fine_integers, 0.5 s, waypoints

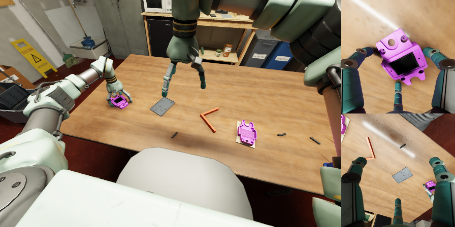R 449 60 298, -1 0 -100, 0 100 0, 142, tips 0 -82 147, 71 41 147, -71 41 147. L 567 462 15, 0 0 -100, -88 48 0, 119, tips 0 67 147, 59 -34 146, -59 -34 147. Base. Camera 101 19 549, 61 14 -78, 22 -98 0
44907,5984,29821,-37,-31338,21,14210,0,-8182,14668,7074,4072,14674,-7075,4072,14674,56698,46245,1531,15958,-27051,-37,11929,0,6731,14651,5878,-3379,14646,-5881,-3378,14674,0,0,0

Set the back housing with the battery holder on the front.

44891,5974,29823,-36,-31337,21,14210,0,-8180,14669,7073,4070,14675,-7073,4070,14675,56694,46255,1544,15961,-27046,-42,9502,0,7227,14649,3842,-2261,14641,-4032,-2278,14669,1,-6,0
